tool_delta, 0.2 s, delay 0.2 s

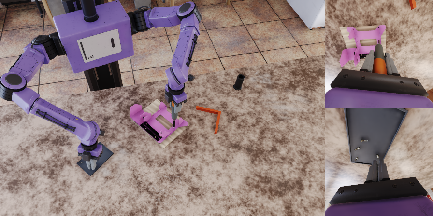R -322 1139 476, -7 94 -33, 97 0 -23, 7. L 55 974 685, 0 100 -1, 51 -1 -86, 30. Base. Camera 1932, 0 82 57, 100 0 0

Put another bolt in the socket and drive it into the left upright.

R500500500500500500501 L497501501500500500470 B500500500
